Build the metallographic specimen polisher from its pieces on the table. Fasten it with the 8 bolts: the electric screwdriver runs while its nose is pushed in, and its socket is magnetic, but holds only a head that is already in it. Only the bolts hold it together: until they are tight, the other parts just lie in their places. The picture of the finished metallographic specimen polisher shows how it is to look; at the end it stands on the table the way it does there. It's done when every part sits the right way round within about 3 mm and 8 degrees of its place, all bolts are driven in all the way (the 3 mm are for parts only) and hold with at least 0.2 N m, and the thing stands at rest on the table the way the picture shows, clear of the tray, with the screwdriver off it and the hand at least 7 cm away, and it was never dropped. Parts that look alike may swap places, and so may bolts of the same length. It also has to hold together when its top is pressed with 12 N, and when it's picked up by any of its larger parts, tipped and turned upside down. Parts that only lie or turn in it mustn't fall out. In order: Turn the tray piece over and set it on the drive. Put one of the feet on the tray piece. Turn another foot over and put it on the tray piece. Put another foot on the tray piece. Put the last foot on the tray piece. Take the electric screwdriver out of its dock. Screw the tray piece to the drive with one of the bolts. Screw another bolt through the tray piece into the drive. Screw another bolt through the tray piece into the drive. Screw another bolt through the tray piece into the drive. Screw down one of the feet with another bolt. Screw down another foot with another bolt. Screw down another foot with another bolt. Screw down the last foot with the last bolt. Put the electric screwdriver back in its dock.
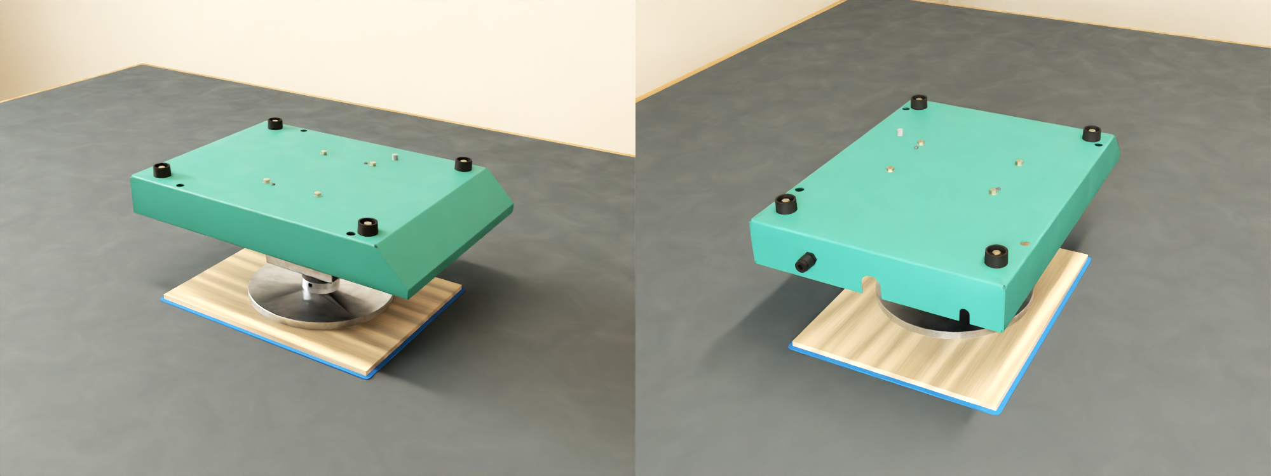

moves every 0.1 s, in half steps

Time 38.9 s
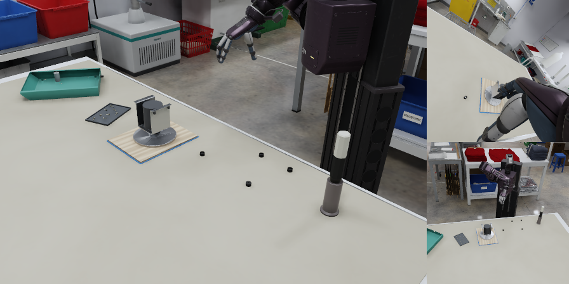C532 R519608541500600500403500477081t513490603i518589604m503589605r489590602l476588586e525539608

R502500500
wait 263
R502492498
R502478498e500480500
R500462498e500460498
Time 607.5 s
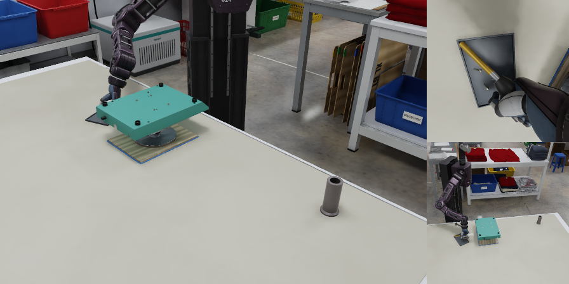C532 R399671576417542464549586487000t529553586i517531558m505530558r492526554l482525552e417613655

R493498517
R490500525
R491502529
R491504529
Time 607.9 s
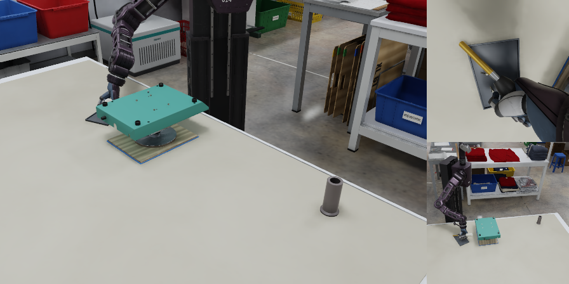C532 R397671579417543465549586488000t529553586i517530558m505529558r492526554l482525552e416612659

R492498523l500510486
R494496523i501507490l499510486
R494498523
R492498523r499511490
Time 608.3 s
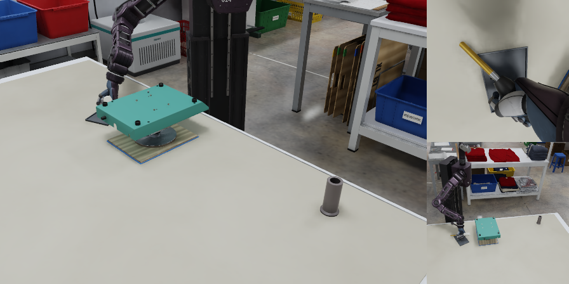C532 R395671585417542464549586487000t529553586i517531558m505529558r492526554l482525552e415611664

R492498523l500510486
R492498523m500510491l499510486
R492498523l500510486
R492498523l499510486
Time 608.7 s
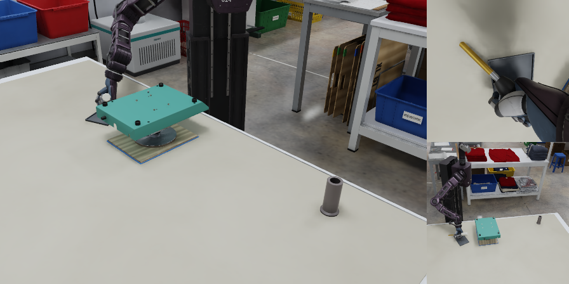C532 R393671590417542464549586487000t529553586i517531558m505530558r493526555l482525552e415609668

R492498521
R492498521
R492498523i501508490
R494496523
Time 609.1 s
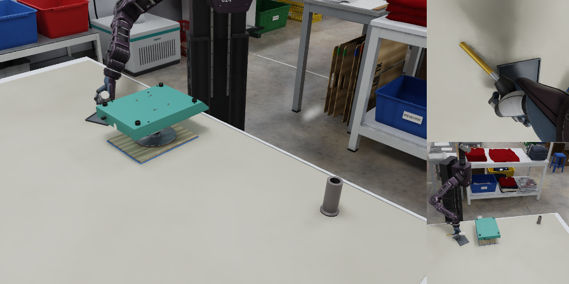C532 R390671595417542464549586487000t529553586i517531558m505530558r493526555l482525552e415607673

R494498523
R494498521
R495498514
hold
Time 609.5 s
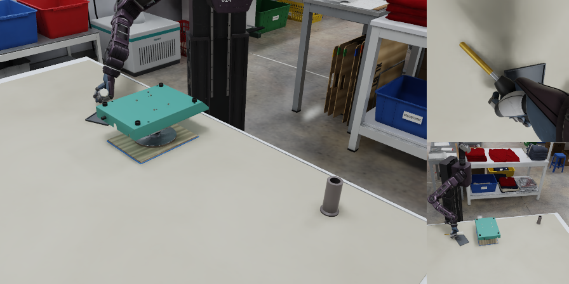C532 R389671599417542464549586487000t529553586i517531558m505530558r493526555l482525552e415605676

hold
hold
hold
Rm499510490
hold
hold
hold
hold
Rr498511490
hold
hold
hold
Rl500510486
Rr499511489
Rm500510490
hold
hold
Rl499509486
hold
Ri500508490
hold
hold
hold
hold
hold
hold
hold
Ri501507490
hold
hold
hold
hold
hold
hold
Rl500510487
Ri501507490
hold
hold
hold
hold
Rm500510490
Rl499509486
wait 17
R504492500
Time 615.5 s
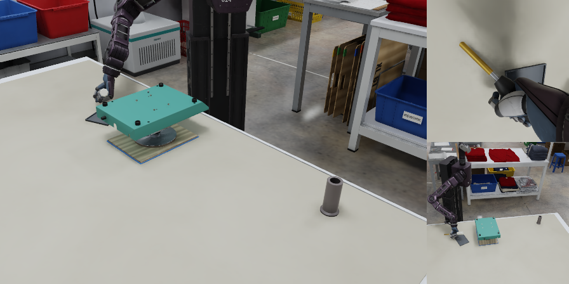C532 R389671599417542464549586487000t529553586i517531558m505530558r492526555l482525553e415605676

R504478500
R506462497496502502500
R511452493489506509500i502507490
R521448486477512516500l500509485
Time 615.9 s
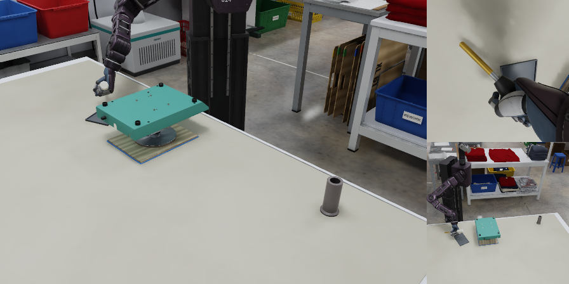C532 R390664599415538464546587483000t529553586i517531558m505530558r492526555l482525553e415604678

R528446481464516525500e555560527
R532446481454516528500
R533448485448514525500i501508490m500510491r499511490
R525452490445508517500
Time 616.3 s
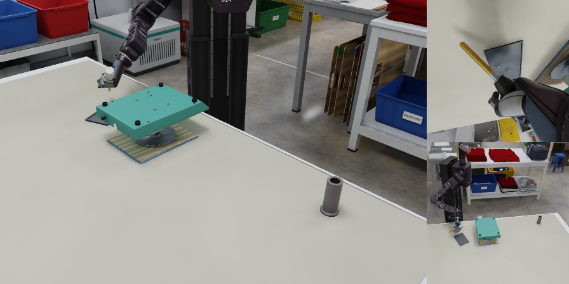C532 R395652595406511467527583451000t530553586i517531558m505530558r492526554l482525552e429617684

R516458497442502507500
R505466506441498495500
R493474513442494483500i500508490
R484480518447492475500
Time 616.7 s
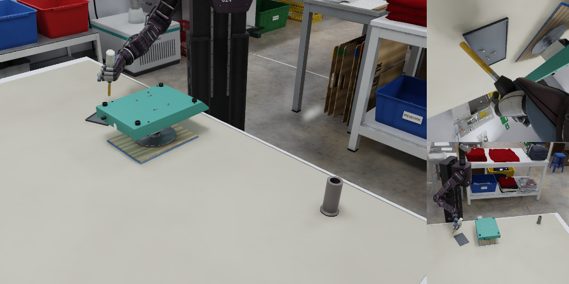C532 R395644597406499465530550419000t530553586i517531558m505530558r493526555l482525552e443623693

R480486520451494470500l500510486
R478496520457496470500l499510486
R482506518463496473500l500510486
R489516513476498482500r499511489l499510486
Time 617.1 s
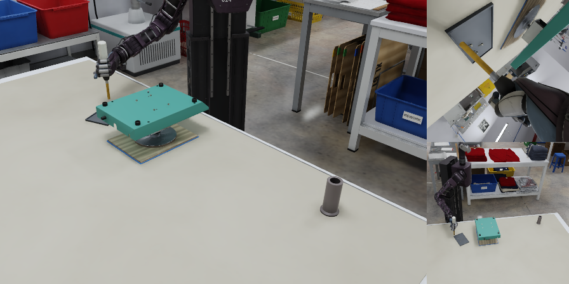C532 R391644601408507461539517410000t529553586i517531558m505530558r493526555l482525552e451623697

R496522504489500491500
R500520500
hold
R504502498
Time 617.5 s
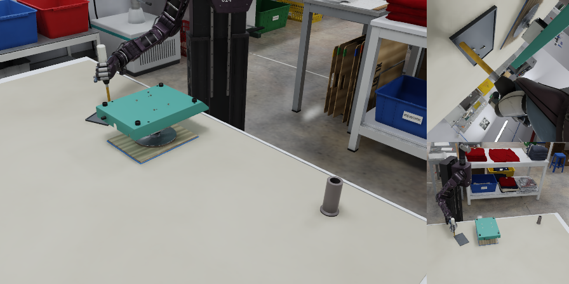C532 R390648601408508461540513409000t529553586i517531558m505530558r493526554l482525552e454626696

R504498498
Rm499510490
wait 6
R502500500
R502504500502498500500
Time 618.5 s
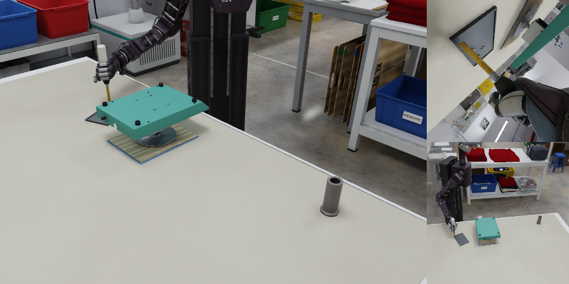C532 R390648601408508461540514409000t529553586i516531558m504530558r493526554l482525552e454626696

R502508500i501508490
R502510500502500500500
R500508502r498511489
R499506506
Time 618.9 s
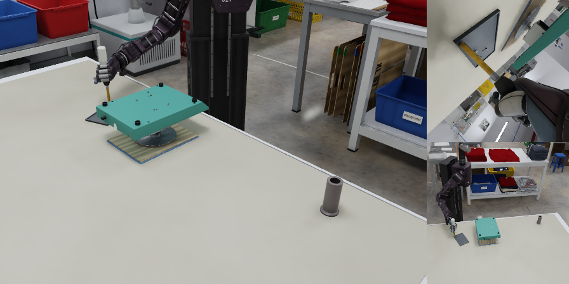C532 R390649601408508461540514410000t529553586i517531558m504530558r492526554l482525552e454626695

R497506508
R497504508
R499504508m500510490l500509487
R499504508
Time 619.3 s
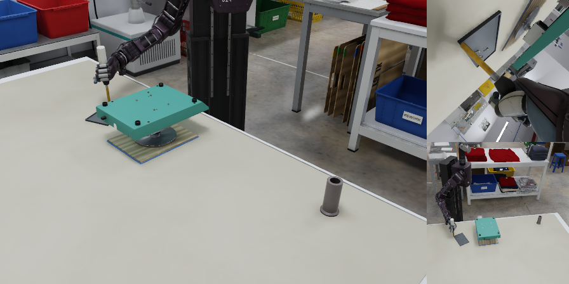C532 R389649603408508461540514410000t529553586i517531558m504530558r492526554l482525552e453625696

R499504510
R499502510
R497502508
R497504508
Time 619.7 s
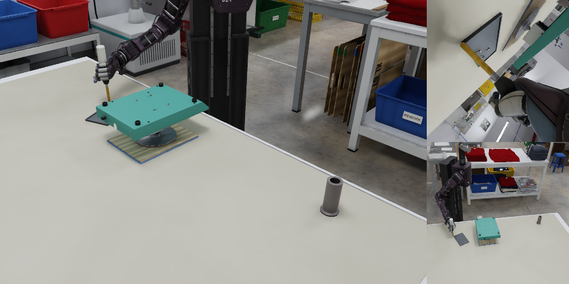C532 R389649605409509461540514410000t529553586i517531558m504530558r492526554l482525553e453624698

R497504508
R499502508
Rr499511490
hold
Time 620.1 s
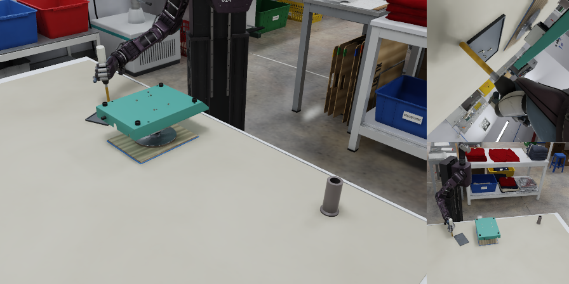C532 R388650606408508461540515410000t529553586i517531558m505530558r492526555l482525553e454624698

hold
hold
Rl499508487
Ri502507490
Rm500510490
hold
Rr499511489
hold
Ri501508490l500509486
hold
Ri500508490
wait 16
Rl500509486
hold
hold
hold
hold
hold
hold
R502492500
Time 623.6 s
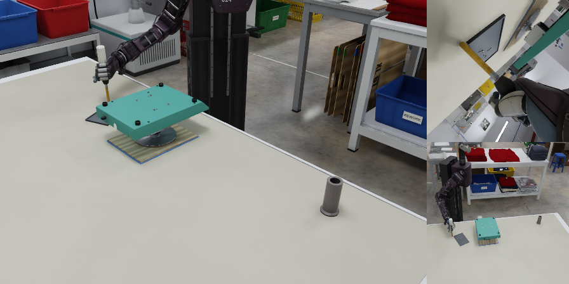C532 R388650606408508461540515410000t529553586i517531558m505530558r493526555l482525552e454624698

R502478500
R501470492502502496500
R504474476505506488500i501507490r498511489
R508488453510510479500
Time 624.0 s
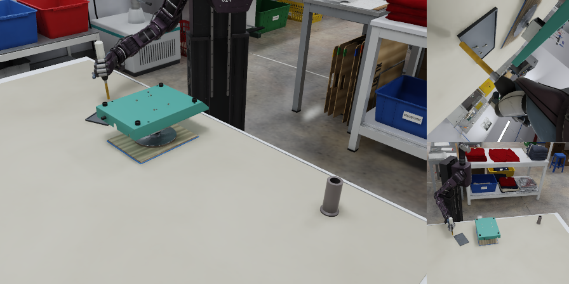C532 R388645604408512463539514409000t529553586i517531558m505530558r492526554l482525552e450622699

R513504426517516468500
R520514410521520462500
R525518401523524462500
R534512407520528474500
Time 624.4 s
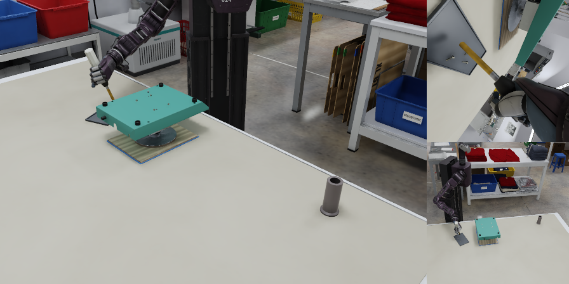C532 R391649587410538479530518406000t529553586i517531558m505530558r492526554l482525552e436624683

R545500424514530497500
R552486451502530520500
R549476486489524539500
R539476513486516545500e580534501
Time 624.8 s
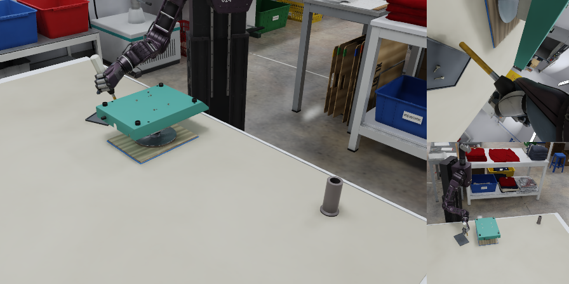C532 R400647577404529499507522403000t529553586i517531558m505530558r492526554l482525552e447636665

R528486522486510539500r499511489e550516516
R517500514488506527500e519504514
R509516507m499510491
R504520502r499511490
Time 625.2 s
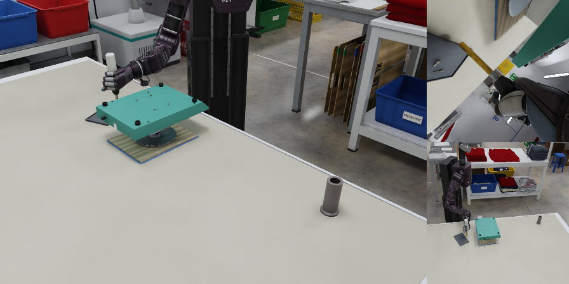C532 R404646580400508503498514401000t529553586i517531558m505530558r492526554l482525552e454638668

hold
R504502500500500500500
hold
hold
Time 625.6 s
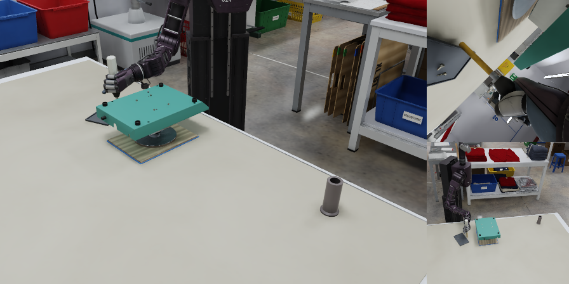C532 R404648580400508503498515401000t529553586i517531558m504530558r492526554l482525552e455638668

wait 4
Rm500510490
hold
R502504500e492498499
R502508500
R500510502500502500500e492498499
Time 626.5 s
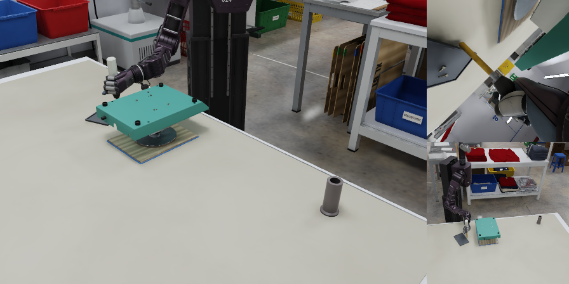C532 R404650580400508503498515401000t529553586i517531558m504530558r492526554l482525552e454638668

R498508504
R496506504
R496502504
R495500507
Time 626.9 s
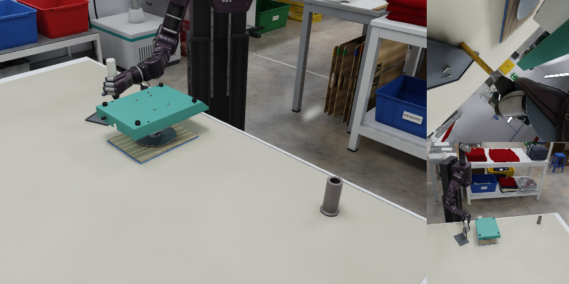C532 R403651581400508504498514401000t529553586i517531558m504530558r492526554l482525552e453637668

R493500507m500510491l499509487
R491500507i501508491
R491500509
R491500509
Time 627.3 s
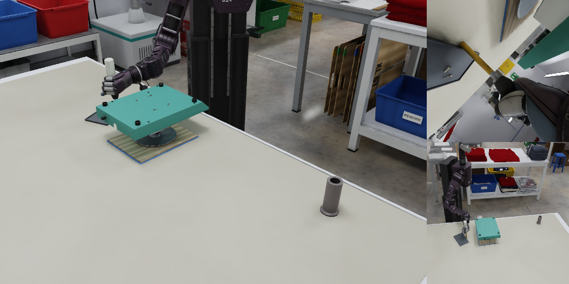C532 R402651582401510504498513401000t529553586i517531558m505530558r492526554l482525552e453637669

R489500509
R489500507
R489500507
R489498507r500511489
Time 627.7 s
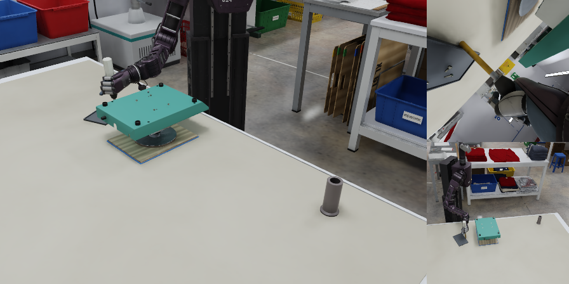C532 R401651582401510504498513401000t529553586i517531558m505530558r492526555l482525553e452637670

R493498507
hold
Rl500509486
hold
Rr498511490
Ri501507490
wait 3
Rr499511489
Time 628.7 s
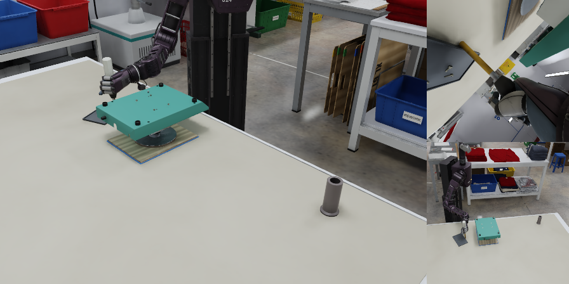C532 R400651583401510504498514401000t529553586i517531558m505530558r492526555l482525553e452636670

R491500507
R483500512
R477498516
R476498518
